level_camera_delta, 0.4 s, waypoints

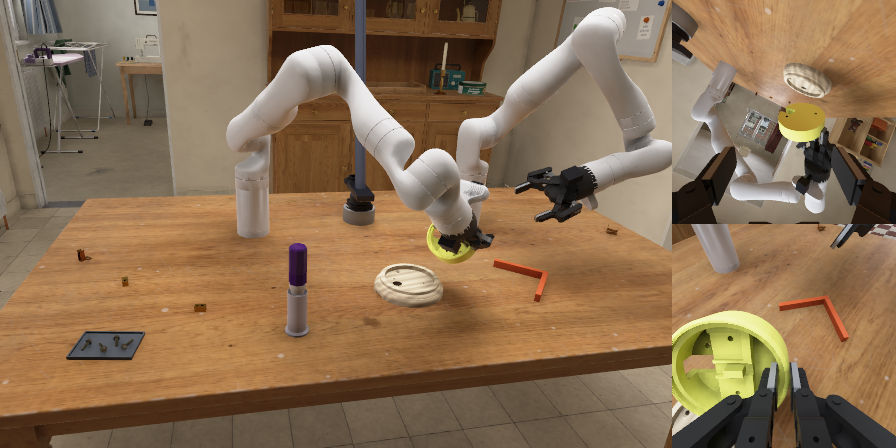R 307 426 937, 49 63 61, 77 3 -64, 10. L 478 382 1074, -91 39 -12, 30 43 -85, 85. Camera 578, 2 39 92, 100 -4 0

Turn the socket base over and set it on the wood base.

R484511507455449505490 L502496517500500500500
